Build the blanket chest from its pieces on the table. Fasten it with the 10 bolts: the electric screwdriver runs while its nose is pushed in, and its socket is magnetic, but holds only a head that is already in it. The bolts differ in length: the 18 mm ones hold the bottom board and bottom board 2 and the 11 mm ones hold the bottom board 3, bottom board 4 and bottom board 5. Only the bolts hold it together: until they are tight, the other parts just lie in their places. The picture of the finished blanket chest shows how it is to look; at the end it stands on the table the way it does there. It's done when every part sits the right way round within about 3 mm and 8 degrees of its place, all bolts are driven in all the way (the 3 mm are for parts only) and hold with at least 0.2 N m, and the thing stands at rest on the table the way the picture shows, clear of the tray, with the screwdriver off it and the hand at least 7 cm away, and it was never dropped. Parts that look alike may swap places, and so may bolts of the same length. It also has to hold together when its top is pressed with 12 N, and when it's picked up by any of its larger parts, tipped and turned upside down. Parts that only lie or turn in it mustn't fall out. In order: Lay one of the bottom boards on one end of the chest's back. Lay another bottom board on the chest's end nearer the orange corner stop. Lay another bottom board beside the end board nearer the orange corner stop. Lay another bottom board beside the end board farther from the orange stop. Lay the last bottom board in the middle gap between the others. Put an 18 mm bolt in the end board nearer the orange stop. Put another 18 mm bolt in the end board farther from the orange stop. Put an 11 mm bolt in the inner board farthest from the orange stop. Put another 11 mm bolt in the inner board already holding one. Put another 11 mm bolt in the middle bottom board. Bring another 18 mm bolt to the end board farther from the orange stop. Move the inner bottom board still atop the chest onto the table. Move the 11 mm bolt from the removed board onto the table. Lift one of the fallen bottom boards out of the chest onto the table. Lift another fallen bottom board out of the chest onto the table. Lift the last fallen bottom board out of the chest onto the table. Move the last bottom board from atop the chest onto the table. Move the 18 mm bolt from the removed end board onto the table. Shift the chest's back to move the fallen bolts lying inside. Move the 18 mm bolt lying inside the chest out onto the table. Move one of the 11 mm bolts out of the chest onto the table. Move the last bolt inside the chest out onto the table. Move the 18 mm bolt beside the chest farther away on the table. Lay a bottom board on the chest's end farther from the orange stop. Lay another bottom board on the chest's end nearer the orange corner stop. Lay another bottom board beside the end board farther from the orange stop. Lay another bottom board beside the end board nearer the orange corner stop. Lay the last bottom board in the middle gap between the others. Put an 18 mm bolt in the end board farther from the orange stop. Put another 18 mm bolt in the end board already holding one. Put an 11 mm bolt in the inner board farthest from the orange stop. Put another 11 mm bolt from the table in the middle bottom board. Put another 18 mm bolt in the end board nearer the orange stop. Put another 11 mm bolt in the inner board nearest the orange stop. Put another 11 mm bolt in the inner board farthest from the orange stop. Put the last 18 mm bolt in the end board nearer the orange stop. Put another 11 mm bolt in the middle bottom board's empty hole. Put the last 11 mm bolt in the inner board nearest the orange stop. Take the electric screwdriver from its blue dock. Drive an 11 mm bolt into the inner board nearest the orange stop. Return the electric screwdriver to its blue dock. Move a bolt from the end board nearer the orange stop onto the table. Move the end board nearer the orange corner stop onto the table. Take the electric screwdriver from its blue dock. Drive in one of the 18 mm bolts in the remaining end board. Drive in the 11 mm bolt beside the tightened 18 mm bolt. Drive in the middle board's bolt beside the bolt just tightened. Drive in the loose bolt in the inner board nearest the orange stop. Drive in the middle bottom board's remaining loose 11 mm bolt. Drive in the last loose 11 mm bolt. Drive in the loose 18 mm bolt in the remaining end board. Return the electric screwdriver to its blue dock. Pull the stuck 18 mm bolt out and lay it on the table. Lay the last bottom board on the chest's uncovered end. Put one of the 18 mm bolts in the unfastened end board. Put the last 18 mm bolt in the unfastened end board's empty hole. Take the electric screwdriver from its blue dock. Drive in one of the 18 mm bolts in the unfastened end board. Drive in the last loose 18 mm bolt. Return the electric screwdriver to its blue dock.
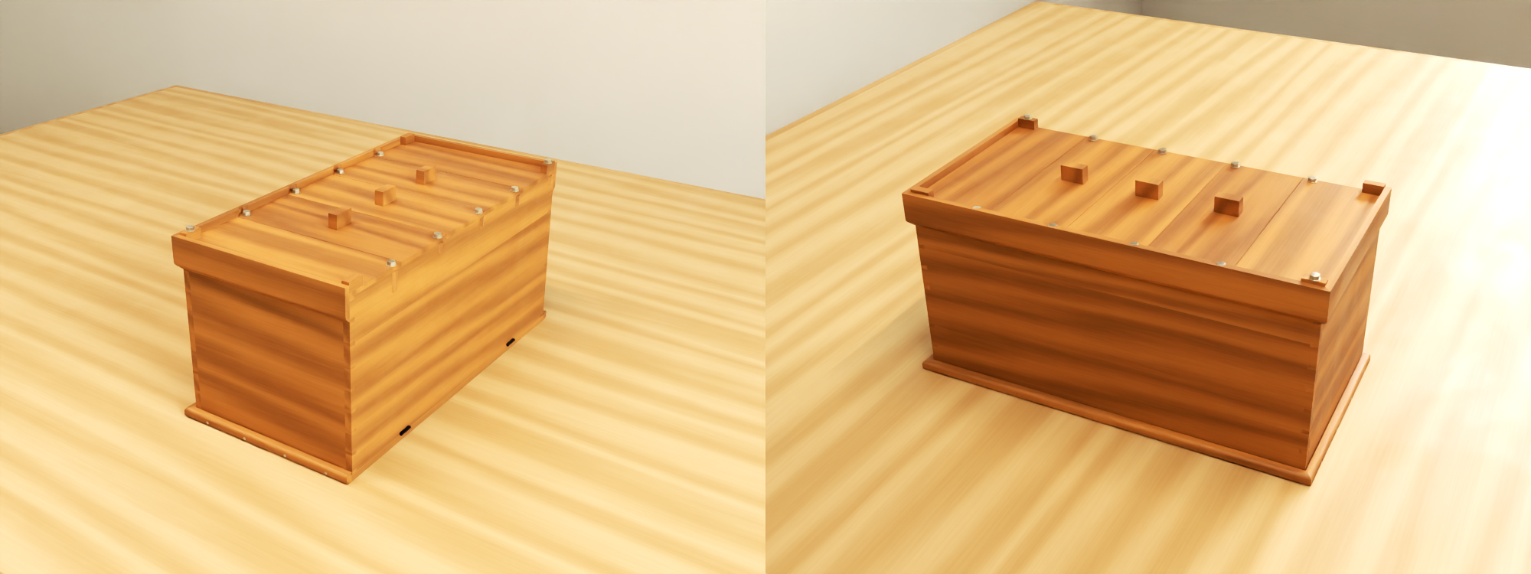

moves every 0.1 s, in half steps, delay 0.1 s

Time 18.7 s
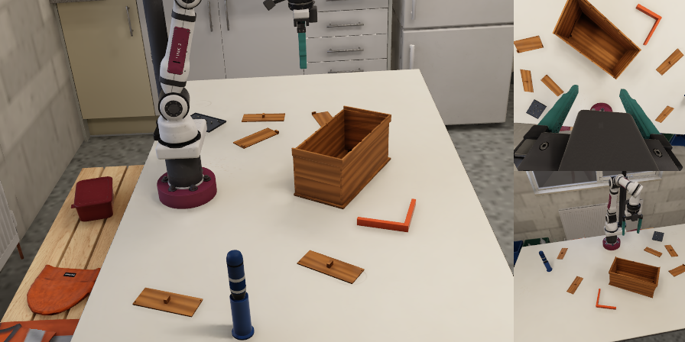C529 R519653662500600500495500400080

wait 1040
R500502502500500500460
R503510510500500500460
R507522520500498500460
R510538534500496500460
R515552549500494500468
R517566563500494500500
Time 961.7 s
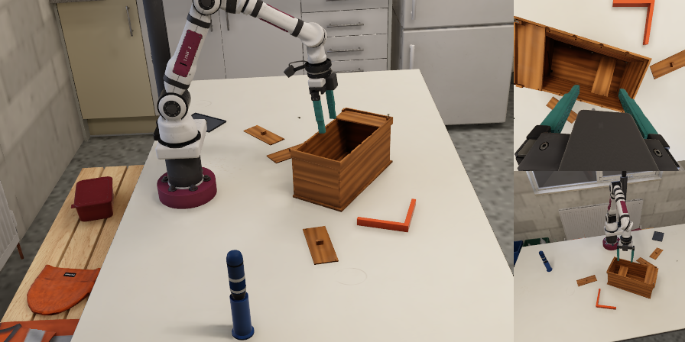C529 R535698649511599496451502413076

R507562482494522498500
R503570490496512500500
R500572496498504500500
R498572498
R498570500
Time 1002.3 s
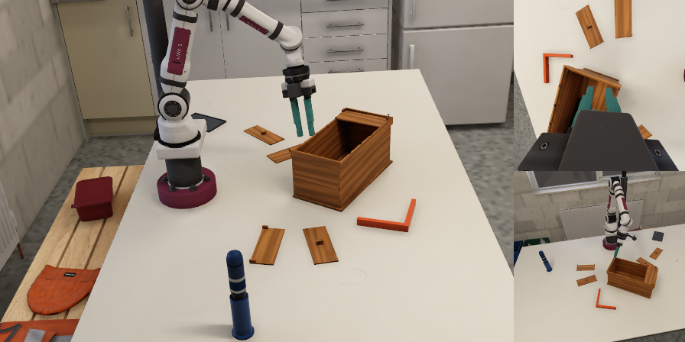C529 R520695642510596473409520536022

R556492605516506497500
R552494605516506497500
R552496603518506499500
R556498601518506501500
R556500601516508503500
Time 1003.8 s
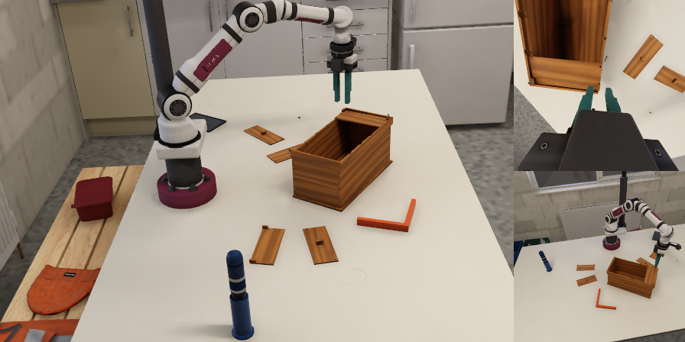C529 R550700700500600500416500554022

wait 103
R500500500500500500496
R500504502
R500510502500502500500
R500516502
R500520502
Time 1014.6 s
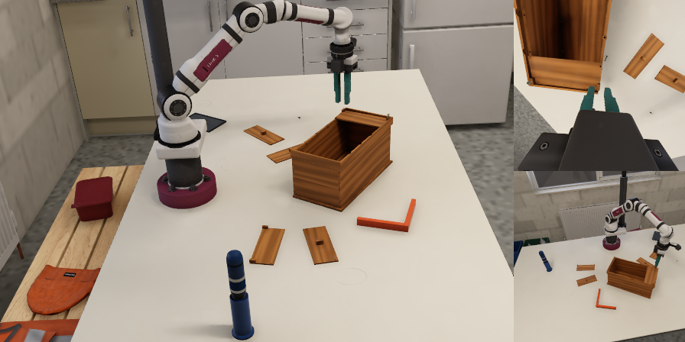C529 R550701700500600500416500554018

R500524502
R500524500
R498520500502502500500
R498516498
R500510500
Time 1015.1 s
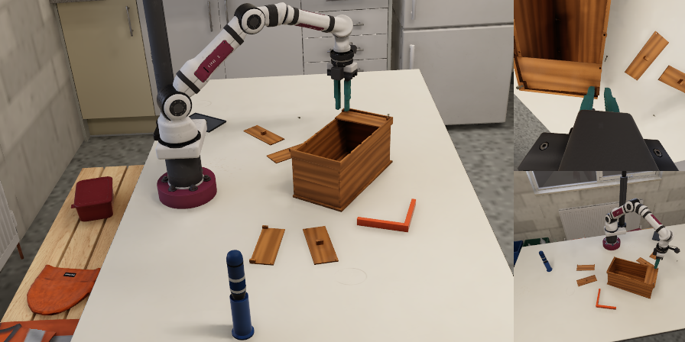C529 R550707700500600500417500555018

hold
R500502500
R500502500500500500482
hold
hold
hold
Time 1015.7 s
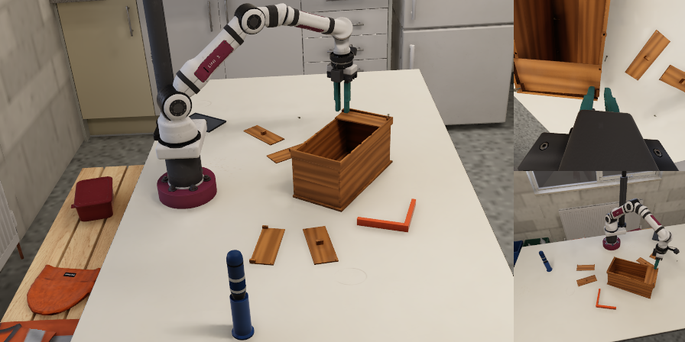C529 R550708700500600500417500556008

hold
hold
hold
hold
hold
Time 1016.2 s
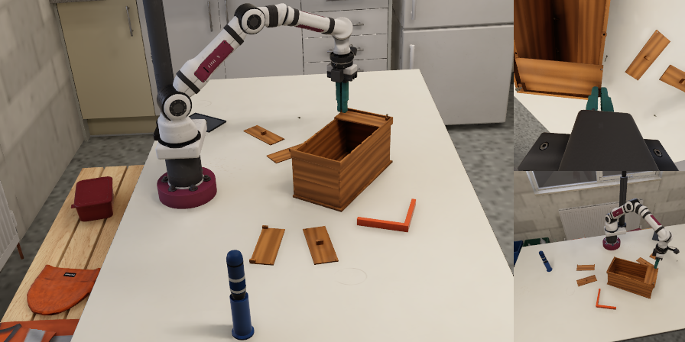C529 R550708700500600501417500556005

hold
hold
hold
hold
hold
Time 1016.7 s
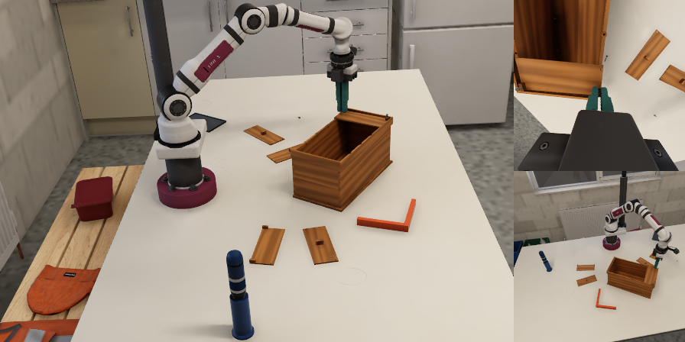C529 R550708700500600501417500556005

hold
R498500500
R498496500
R500490500
R500484500
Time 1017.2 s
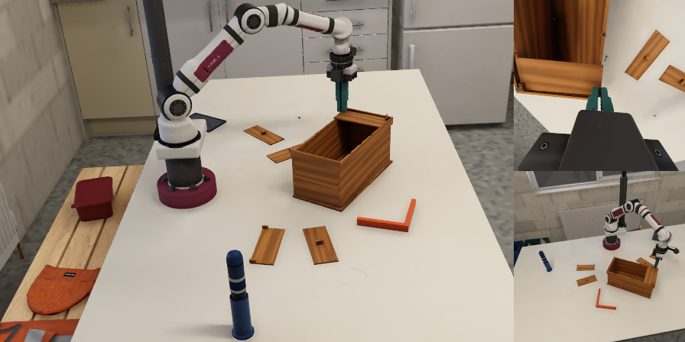C529 R550708700500600500417500556005

R500476498
R498468500500498500500
R492458508500496500500
R485450523498494500500
R476450541498490500500
